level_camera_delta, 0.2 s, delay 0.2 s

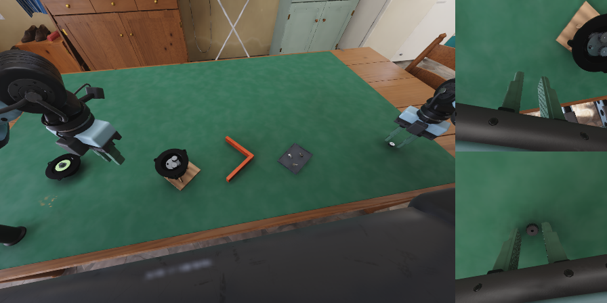R 627 473 380, -1 100 0, 65 1 -76, 31. L -290 346 223, 1 100 0, 96 -1 -28, 23. Head -10 55. Camera 496, 0 82 57, 100 0 0

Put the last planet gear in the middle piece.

R501505499500500500500 L420484486500500500500 E500500
